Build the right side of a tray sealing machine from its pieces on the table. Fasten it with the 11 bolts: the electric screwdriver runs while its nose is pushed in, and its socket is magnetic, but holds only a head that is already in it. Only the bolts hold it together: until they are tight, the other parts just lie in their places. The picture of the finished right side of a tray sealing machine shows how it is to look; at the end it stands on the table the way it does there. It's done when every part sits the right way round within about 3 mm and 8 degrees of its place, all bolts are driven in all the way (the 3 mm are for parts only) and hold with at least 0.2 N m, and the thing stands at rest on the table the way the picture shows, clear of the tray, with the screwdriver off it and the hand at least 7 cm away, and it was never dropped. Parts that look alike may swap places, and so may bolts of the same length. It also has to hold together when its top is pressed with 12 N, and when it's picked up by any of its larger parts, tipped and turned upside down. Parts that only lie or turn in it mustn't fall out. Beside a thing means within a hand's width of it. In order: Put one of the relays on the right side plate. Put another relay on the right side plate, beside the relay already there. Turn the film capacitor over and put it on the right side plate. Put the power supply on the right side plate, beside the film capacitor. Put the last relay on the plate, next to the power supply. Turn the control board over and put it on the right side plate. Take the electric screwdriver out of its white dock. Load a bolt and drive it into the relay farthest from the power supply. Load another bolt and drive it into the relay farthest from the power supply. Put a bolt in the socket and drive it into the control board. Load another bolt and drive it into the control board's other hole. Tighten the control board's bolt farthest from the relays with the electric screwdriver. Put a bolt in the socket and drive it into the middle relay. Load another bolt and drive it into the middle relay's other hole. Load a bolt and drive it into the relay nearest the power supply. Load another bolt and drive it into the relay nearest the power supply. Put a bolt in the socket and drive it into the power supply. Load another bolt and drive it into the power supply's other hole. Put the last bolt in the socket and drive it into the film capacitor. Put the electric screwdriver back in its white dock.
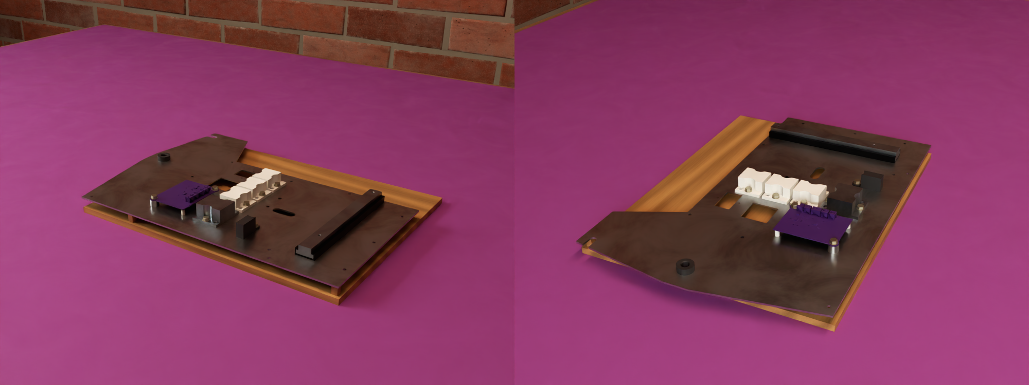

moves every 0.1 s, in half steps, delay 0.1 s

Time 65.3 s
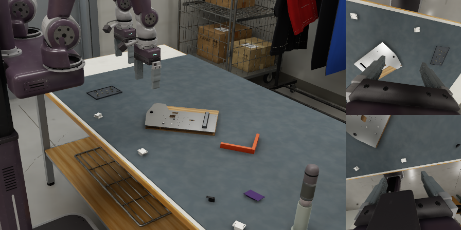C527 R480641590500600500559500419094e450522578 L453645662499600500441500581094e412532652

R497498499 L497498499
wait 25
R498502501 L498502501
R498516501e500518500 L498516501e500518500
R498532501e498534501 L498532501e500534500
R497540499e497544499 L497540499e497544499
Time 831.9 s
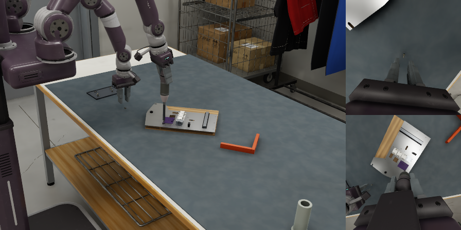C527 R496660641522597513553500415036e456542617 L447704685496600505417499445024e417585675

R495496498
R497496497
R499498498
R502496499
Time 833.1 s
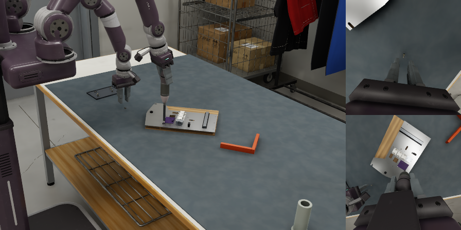C527 R496660641522597513553500415036e456543617 L447704685496600505417499445024e417585675

hold
hold
hold
hold
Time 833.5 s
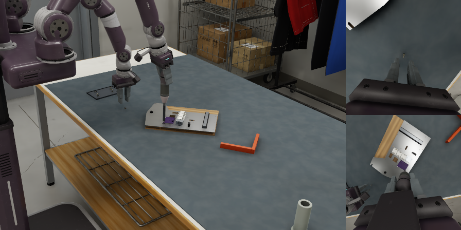C527 R496661641522597513553500415036e456543617 L447704685496600505417499445024e417585675

hold
Re494506496
hold
hold
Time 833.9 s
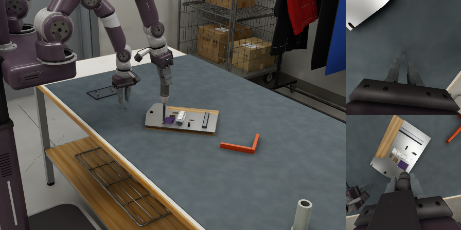C527 R496661641522597513553500415036e456543616 L447704685496600505417500445024e417585675

hold
hold
hold
hold
hold
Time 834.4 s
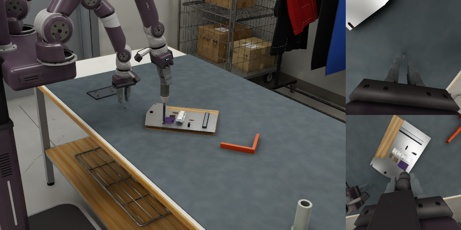C527 R496661641522597513553500415036e455544616 L447704685496600505417499445024e417585675

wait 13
R497496499
R497498499
R498500501
R498502501
R497504499
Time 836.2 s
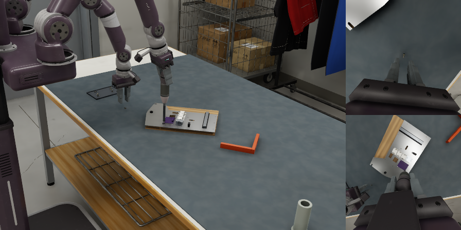C527 R496661641522597513553500415036e456544616 L447704685496600505417499445024e417585675

R497506499
R498506501
R499504503
hold
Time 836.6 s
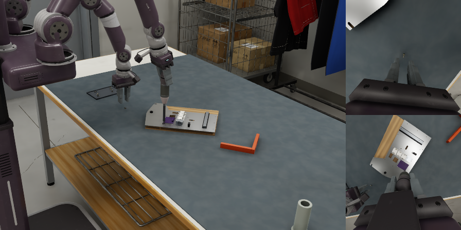C527 R496661642521597513553500415036e456544617 L447704685496600505417500445024e417585675

hold
hold
R498504496
R496504495
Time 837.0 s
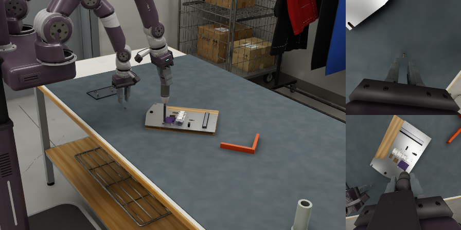C527 R497662642522597513553500415036e456545617 L447704685496600505417499445024e417585675

R494502496
hold
hold
R495502498
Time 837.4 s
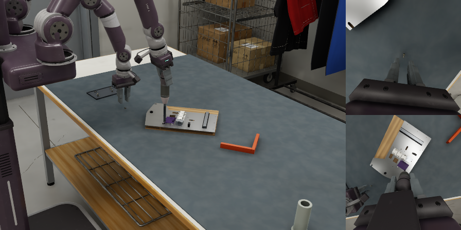C527 R496662642523596514553500415036e456544616 L447704685496600505417499445024e417585675

R496502500
hold
hold
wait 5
L500498500500500500486
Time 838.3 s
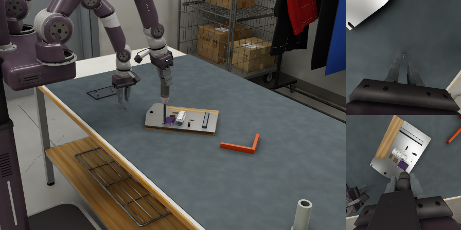C527 R496662642522596514553500415036e456544617 L447704685496600505417499445024e417585675

L498502501
L498508501
L498510501500502500500
R497502497 L498510501
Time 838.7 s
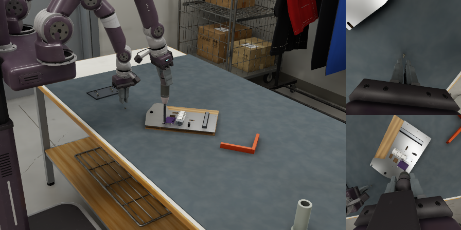C527 R496662642522596514553500415036e456544617 L447705685496600505417499445010e417586675

L498510501
L498510501500500500503
L498508501
L499508498499500498496
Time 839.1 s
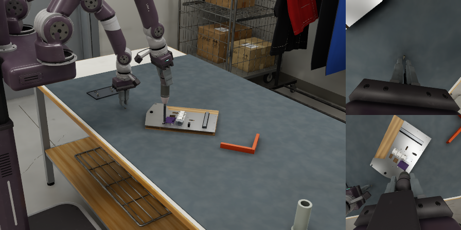C527 R496662642522596514553500415036e456544616 L447708685496600505416499445013e418589675

L497510499
L497510499
L497508499
L500508500
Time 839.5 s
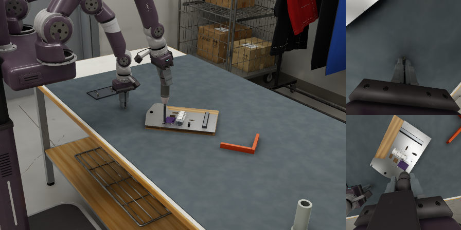C527 R496662642522596514553500415036e456544616 L447710685496600504416499445007e418591675

L498508501
L497506499
L497502499
R497496499500500500500 L497498499
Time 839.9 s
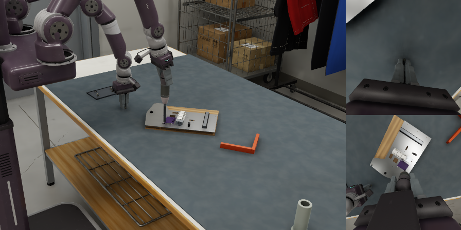C527 R496662642522596514553500415036e456544616 L447712685496600504416499445007e418592675

hold
hold
hold
hold
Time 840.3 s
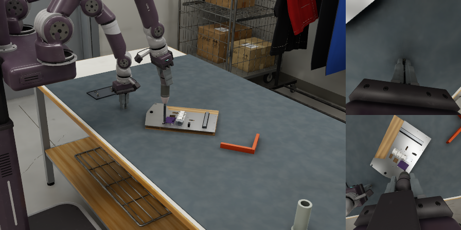C527 R496661642522596514553500415036e456544616 L447712685496600504416499445007e418592675

hold
L498500501500500500492
hold
hold
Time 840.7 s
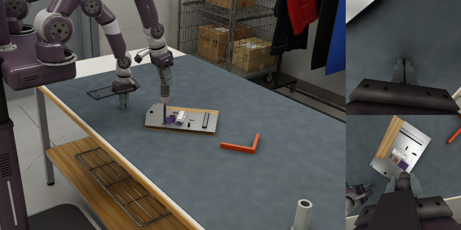C527 R496661642522596514553500415036e456544616 L447712685496600504416499445006e418592675

hold
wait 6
L497498499500500500514
L498498501500500500504
hold
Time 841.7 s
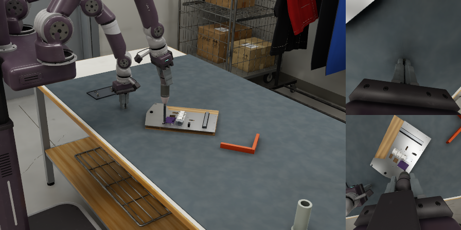C527 R496661642522596514553500415036e456544616 L447711685496600504416499446019e418592675

L497498503
L495498504502500499490
hold
L496498502500500500500
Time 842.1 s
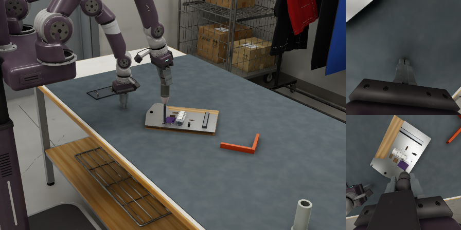C527 R496661642522596514553500415036e456544616 L447711686496600505416500446001e418592676

hold
hold
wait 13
R498494501
R496490500
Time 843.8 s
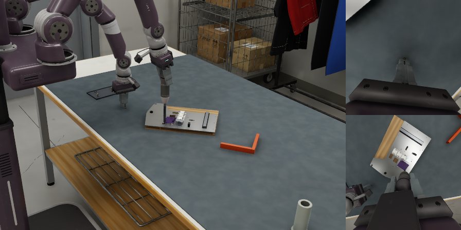C527 R496661642522596514553500415036e456544616 L447711686496600505416499446002e418592676

hold
R495494498 L497498499
R495496498
hold
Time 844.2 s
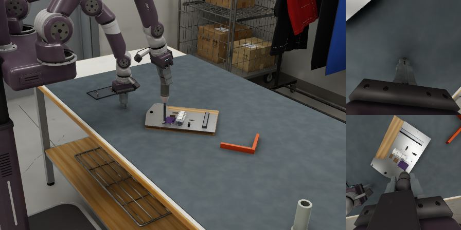C527 R496661642523596514553500415036e455544616 L447711686496600505416499446002e418592676

hold
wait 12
R495496498
hold
R495498498
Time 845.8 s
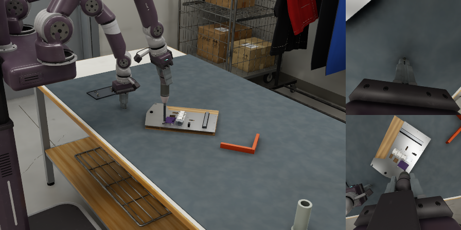C527 R496661641523596514553500415036e455543616 L447712686496600505416499446002e418592676

R495500498
R495502498
R497502497
R497504497
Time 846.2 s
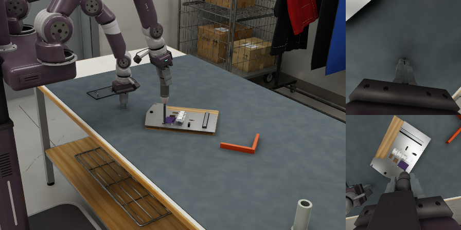C527 R496661641523596514553500415036e456544616 L447711686496600505416499446002e418592676

R496506500
R498506501
hold
R497504499
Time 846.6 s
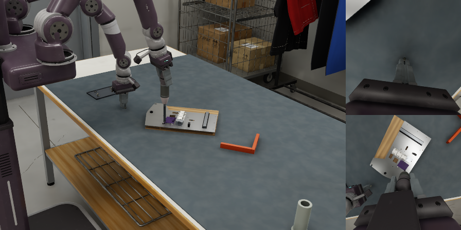C527 R496662641523596514553500415036e456545616 L447711686496600505416499446002e418592676

hold
R497504497
R494504496
hold
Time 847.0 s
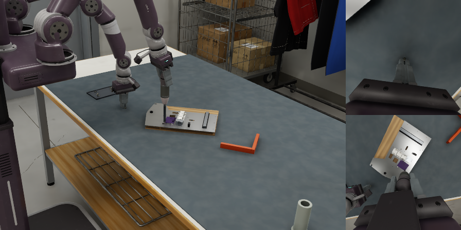C527 R496662641523596514553500415036e456545616 L447711686496600505416499446002e418592676

R492502497
hold
R494504501
hold
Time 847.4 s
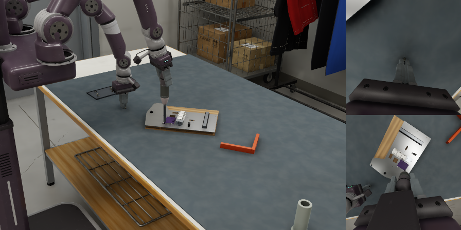C527 R496662641524596514553500415036e456544616 L447712686496600505416499446002e418592676

R494504501
R496504500
hold
hold
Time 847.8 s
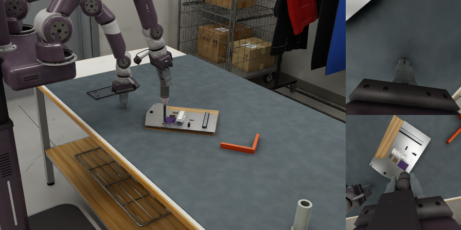C527 R496662641523596514553500415036e456545616 L447711686496600505416499446002e418592676

hold
hold
hold
hold
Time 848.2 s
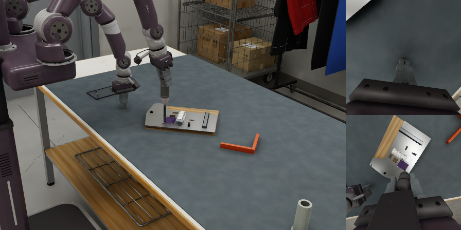C527 R496662641523596514553500415036e456545616 L447711686496600505416499446002e418592676

hold
hold
hold
hold
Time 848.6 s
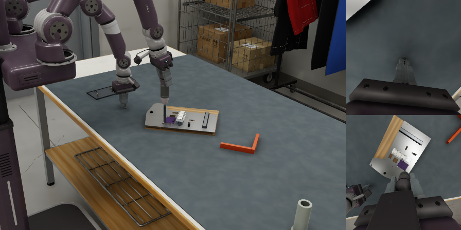C527 R496662641523596514553500415036e456545616 L447711686496600505416499446002e418592676

hold
hold
hold
hold
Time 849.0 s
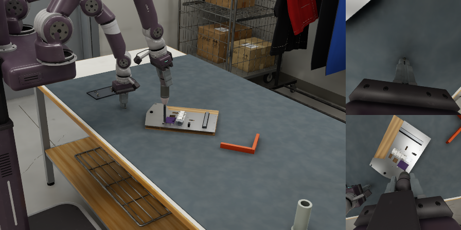C527 R496662641523596514553500415036e456545616 L447711686496600505416499446002e418592676

hold
hold
hold
hold
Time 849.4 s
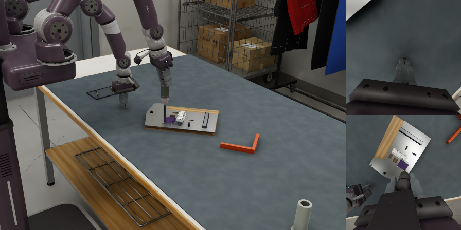C527 R496662641523596514553500415036e456545616 L447711686496600505416499446002e418592676

hold
hold
hold
hold
